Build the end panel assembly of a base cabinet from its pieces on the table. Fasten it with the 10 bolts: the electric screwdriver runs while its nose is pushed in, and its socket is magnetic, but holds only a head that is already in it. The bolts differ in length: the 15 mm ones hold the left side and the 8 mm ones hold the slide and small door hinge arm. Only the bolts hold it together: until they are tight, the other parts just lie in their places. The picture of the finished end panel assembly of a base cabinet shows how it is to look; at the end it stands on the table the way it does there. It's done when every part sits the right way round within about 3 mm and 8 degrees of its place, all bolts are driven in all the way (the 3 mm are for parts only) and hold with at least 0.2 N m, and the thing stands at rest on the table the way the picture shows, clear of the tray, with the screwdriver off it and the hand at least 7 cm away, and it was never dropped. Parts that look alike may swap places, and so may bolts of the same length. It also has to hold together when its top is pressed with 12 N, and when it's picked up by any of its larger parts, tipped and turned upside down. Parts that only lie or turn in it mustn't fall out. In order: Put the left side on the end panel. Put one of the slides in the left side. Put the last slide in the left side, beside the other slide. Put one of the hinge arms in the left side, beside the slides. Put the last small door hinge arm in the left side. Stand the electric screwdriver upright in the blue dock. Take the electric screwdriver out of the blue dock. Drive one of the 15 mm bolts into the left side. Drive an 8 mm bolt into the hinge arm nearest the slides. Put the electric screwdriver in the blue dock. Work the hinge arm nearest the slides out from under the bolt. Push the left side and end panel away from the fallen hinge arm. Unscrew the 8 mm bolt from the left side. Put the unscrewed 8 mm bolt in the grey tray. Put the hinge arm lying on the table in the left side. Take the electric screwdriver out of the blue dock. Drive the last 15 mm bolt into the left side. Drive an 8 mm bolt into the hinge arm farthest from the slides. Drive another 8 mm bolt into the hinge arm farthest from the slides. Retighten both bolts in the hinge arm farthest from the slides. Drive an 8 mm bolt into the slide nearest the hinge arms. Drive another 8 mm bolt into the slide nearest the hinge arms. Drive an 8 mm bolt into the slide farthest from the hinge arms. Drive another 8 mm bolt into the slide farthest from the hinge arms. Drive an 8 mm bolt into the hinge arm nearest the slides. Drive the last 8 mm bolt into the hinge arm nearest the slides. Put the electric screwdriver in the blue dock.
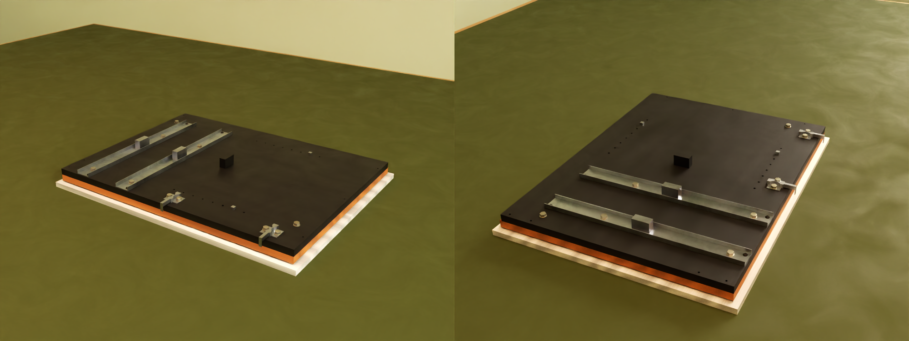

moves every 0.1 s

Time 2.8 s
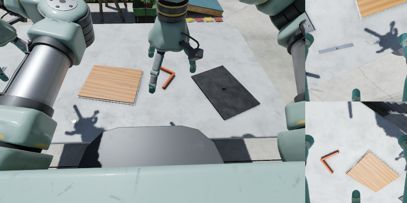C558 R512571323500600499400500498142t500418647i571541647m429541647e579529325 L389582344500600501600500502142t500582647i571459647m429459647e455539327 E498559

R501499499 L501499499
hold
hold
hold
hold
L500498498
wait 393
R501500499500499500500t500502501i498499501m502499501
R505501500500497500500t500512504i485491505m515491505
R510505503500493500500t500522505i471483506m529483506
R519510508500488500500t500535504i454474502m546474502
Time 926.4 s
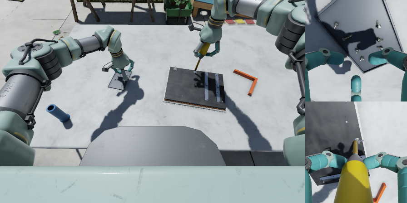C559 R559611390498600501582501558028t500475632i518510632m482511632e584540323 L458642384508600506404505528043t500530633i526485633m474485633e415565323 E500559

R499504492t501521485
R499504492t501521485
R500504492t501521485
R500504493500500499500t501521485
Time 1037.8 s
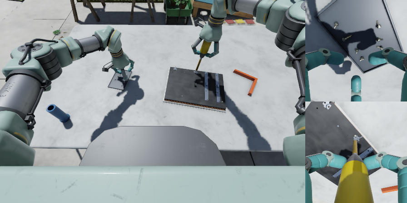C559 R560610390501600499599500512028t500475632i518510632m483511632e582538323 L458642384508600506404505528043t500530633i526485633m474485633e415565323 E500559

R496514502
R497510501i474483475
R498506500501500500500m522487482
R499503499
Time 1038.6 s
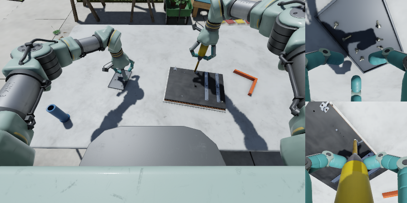C559 R559615391501600499599499512028t500475632i518510632m482510632e580542324 L458642384508600506404505528043t500530633i526485633m474485633e415565323 E500559

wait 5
R500498498
hold
R500499498
hold
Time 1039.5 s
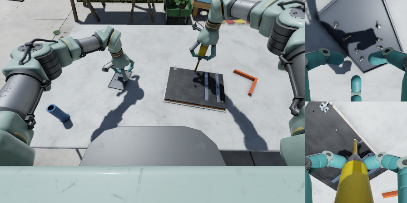C559 R559615391501600499599499512028t500475632i518510632m482510632e580542324 L458642384508600506404505528043t500530633i526485633m474485633e415565323 E500559

hold
hold
hold
hold
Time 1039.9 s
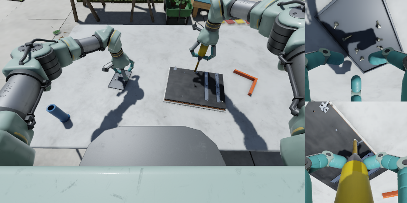C559 R559615391501600499599499512028t500475632i518510632m482510632e580542325 L458642384508600506404506529043t500530633i526485633m474485633e416565323 E500559

hold
Ri475482475
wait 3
R500499497
R501499497
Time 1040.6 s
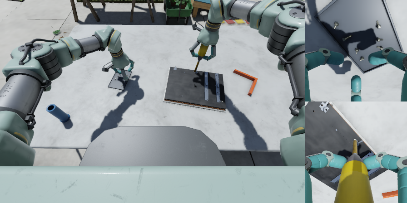C559 R559615391501600499599499512028t500475632i518510632m482510632e580542325 L458642384508600506404506528043t500530633i526485633m474485633e416565323 E500559

Rm522488483
Ri475483476
R501499497t501521486
R501499497
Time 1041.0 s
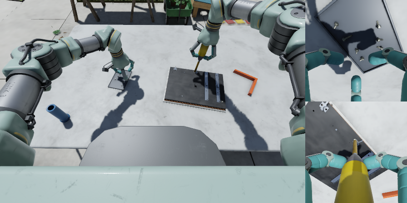C559 R560615391500600500599500512028t500475632i518510632m483511632e581542324 L458642384508600506404506528043t500530633i526485633m474485633e416565323 E500559

R502499496
hold
R502499497
R502499497t501521486
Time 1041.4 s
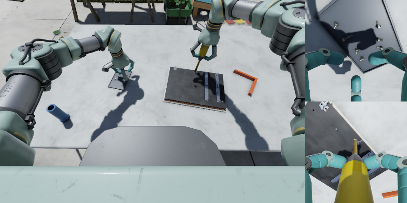C559 R560615391500600500599500512028t500475632i518510632m483511632e582542324 L458642384508600506404506529043t500530633i526485633m474485633e416565323 E500559

Rt501521486
R502499497t501520486
Rt501520486
hold
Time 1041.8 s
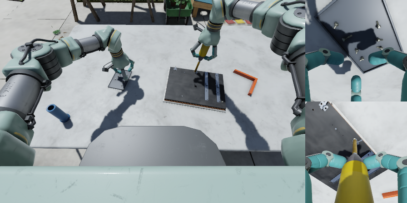C559 R561615391500600500599500512028t500475632i518510632m483510632e582542324 L458642384508600506404506528043t500530633i526485633m474485633e416565323 E500559

Rt501521486i474483475
Rt501521486
Rt501521486
Rt501521486i474483476
Rt501521486
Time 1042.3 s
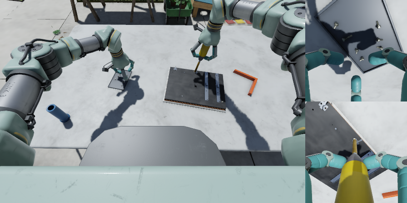C559 R561615391500600500599500512028t500475632i518510632m483510632e582542324 L458642384508600506404506528043t500530633i526485633m474485633e416565323 E500559

Rt501521486
Rt501521486i474483475
Rt501521486
Rt501521486m522487482
Rt501521486
Rt501521486
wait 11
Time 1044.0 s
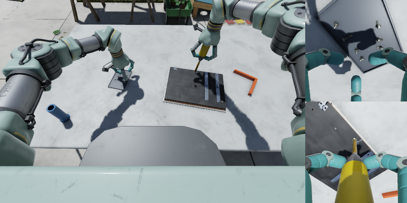C559 R561615391500600500599500512028t500475632i518510632m483510632e582542324 L458642384508600506404506528043t500530633i526485633m474485633e416565323 E500559

hold
hold
hold
R500498498
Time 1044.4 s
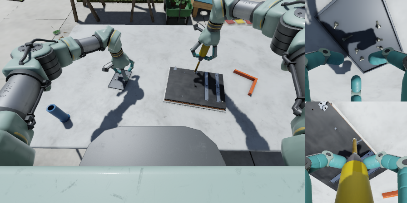C559 R561615391500600500599500512028t500475632i518510632m483510632e582542324 L458642384508600506404506528043t500530633i526485633m474485633e416565323 E500559

R499496498
R500493498t501521486
R500488497t501521486
R501482496t501521486
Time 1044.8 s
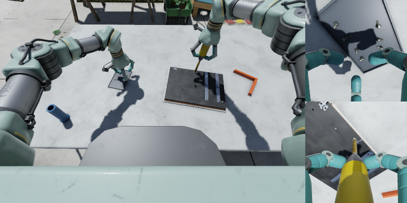C559 R564616390500600500599500512028t500475632i518510632m482510632e585543323 L461643384508600506404506528043t500530633i526485633m474485633e419566322 E500559

R501479494t501521486
R500478494t501521486
R500481494t501521486
Rt501521486
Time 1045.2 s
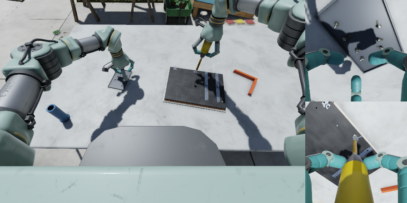C559 R561609389501600500599499512028t500475632i518510632m482510632e583538323 L458642384508600506404505528043t500530633i526485633m474485633e415565323 E500559

Rt501521486
R499495498t501521486
Rt501521486
Rt501521486
Rt501521486
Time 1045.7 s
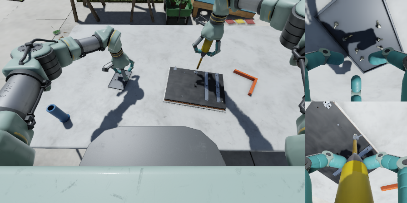C559 R564609389501600499599499512028t500475632i518510632m482510632e587538322 L461643384508600506404505528043t500530633i526485633m474485633e419566322 E500559

Rt501521486
Rt501521486
Rt501521486
Rt501521486
Rt501521486
Rt501521486
Rt501521486
Rt501521486
Rt501521486
Rt501521486
Rt501521486
Rt501521486
Rt501521486
Rt501521486
Rt501521486
Rt501521486
Rt501521486
Rt501521486
Rt501521486
Rt501521486
Rt501521486
Rt501521486
Rt501521486
Rt501521486
Rt501521486
Rt501521486
Rt501521486
Rt501521486
Rt501521486
Rt501521486
Rt501521486
Rt501521486
Rt501521486
Rt501521486
Rt501521486
Rt501521486
Rt501521486
Rt501521486
Rt501521486
Rt501521486
Rt501521486
Rt501521486
Rt501521486
Rt501521486
Rt501521486
Rt501521486
Rt501521486
Rt501521486
Rt501521486
Rt501521486
Rt501521486
Rt501521486
Rt501521486
Rt501521486
Rt501521486
Rt501521486
hold
hold
hold
hold
hold
hold
hold
Rm523488482
hold
hold
Rt501521486
Rt501521486
Rt501521486
Rt501521486
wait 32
Rm522487481
hold
hold
Rt501521487
Rt501521487
Rt501521487
hold
hold
hold
hold
hold
hold
hold
hold
hold
hold
hold
hold
hold
hold
hold
hold
hold
hold
hold
hold
hold
hold
hold
hold
hold
hold
hold
R500499498
R500503501
R499508505500500499500
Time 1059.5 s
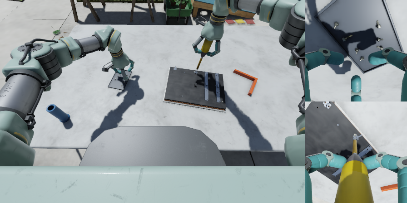C559 R561608389501600499599499512028t500475632i518510632m482510632e583537323 L458642384508600506404505528043t500530633i526485633m474485633e415565323 E500559

R498512509
R498514510499500499500
R499513509
R499510506
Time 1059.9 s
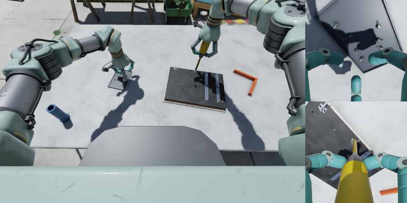C559 R564614393501600498599499512028t500475632i518510632m482510632e581542325 L461643384508600506404505528043t500530633i526485633m474485633e419566322 E500559

R499506502
hold
R499500498
hold
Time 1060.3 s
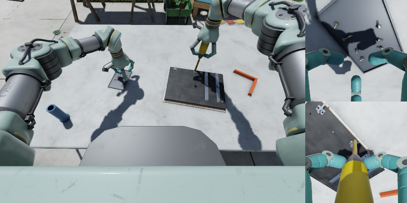C559 R564616394501600498599499512028t500475632i518510632m482510632e578545326 L461643384508600506404505528043t500530633i526485633m474485633e419566322 E500559

hold
hold
hold
R500497497
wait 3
R500498497
R500499497
R500500497
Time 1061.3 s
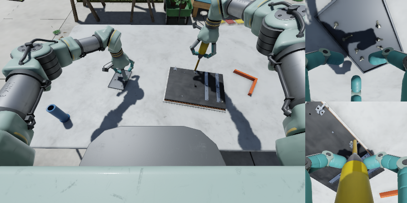C559 R564616394502600498599499512028t500475632i518510632m482510632e578545326 L461643384508600506404506528043t500530633i526485633m474485633e419566322 E500559

R500500496
hold
hold
hold
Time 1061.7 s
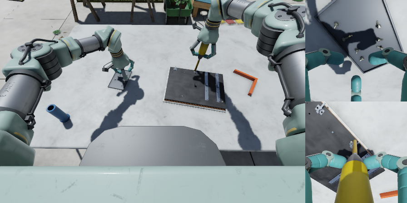C559 R564617394502600498599499512028t500475632i518510632m482510632e578545326 L461643384508600506404506528043t500530633i526485633m474485633e419566322 E500559

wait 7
R500498497
R501498497
R501498496
hold
R501497495
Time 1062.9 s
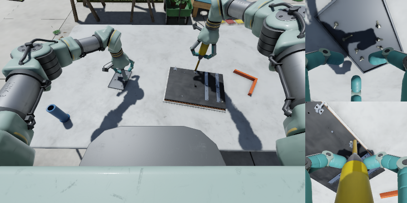C559 R564617393502600498599499512028t500475632i518510632m482510632e579545326 L461643384508600506404506528043t500530633i526485633m474485633e419566322 E500559

R501497496
R501497496
R502497496t501521486m522488482
R502497495
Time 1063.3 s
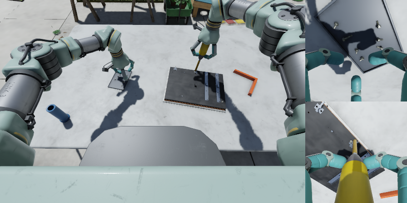C559 R564617393501600499599499512028t500475632i518510632m483510632e580545325 L461643384508600506404506528043t500530633i526485633m474485633e419566322 E500559

hold
R502497495500500499500
hold
R502497495
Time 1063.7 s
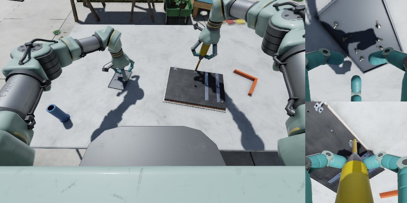C559 R565617393501600499599499512028t500475632i518510632m483510632e581545325 L461643384508600506404506528043t500530633i526485633m474485633e419566322 E500559

hold
R502498495
hold
R502498495t501521487
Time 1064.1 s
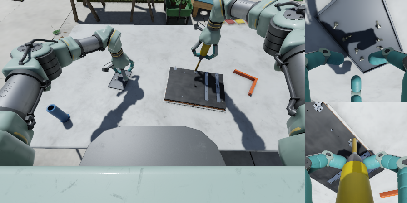C559 R565617392501600499599499512028t500475631i518510632m483510633e582544325 L461643384508600506404506528043t500530633i526485633m474485633e419566322 E500559

Rt501521487m523488481
R502498495t501521487
Rt501521487
R502498495t501521487
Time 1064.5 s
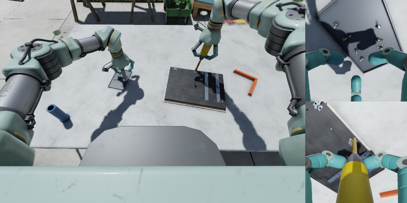C559 R566617392501600499599499512028t500475631i518510632m483511633e583544324 L461643384508600506404506528043t500530633i526485633m474485633e419566322 E500559

Rt501521487i475483476
Rm523487480
hold
Rt501520487i474483475
Rt501520487
Rt501520487
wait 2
Rt501520488
Rt501520488
Rt501520488
Rt501520488
Rt501520488
Rt501520488
Rt501520488
